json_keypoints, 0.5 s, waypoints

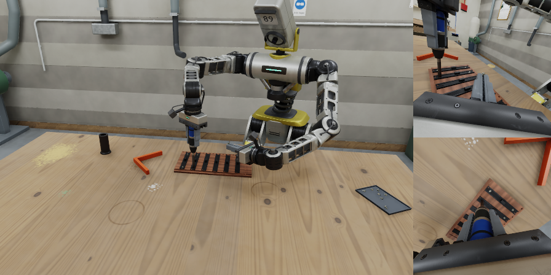R 588 -139 127, 0 0 -100, -26 -97 0, 32. L 482 -30 90, -26 -96 -9, -97 26 0, 2. Base. Camera 1491 454 623, -79 -46 -40, -51 86 1
{"right": {"points": [588.4, -139.6, 247.4, 594.5, -114.6, 127.4, 581.2, -164.4, 127.4]}, "left": {"points": [512.6, 85.5, 101.1, 471.4, -27.2, 90.1, 492.5, -32.8, 90.2]}, "base": [0.0, 0.0, 0.000]}

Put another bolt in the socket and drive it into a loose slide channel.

{"right": {"points": [531.9, -164.5, 240.1, 565.3, -132.8, 127.4, 555.2, -172.5, 120.9]}, "left": {"points": [512.8, 85.4, 100.8, 472.4, -27.5, 89.9, 491.9, -32.7, 89.9]}}
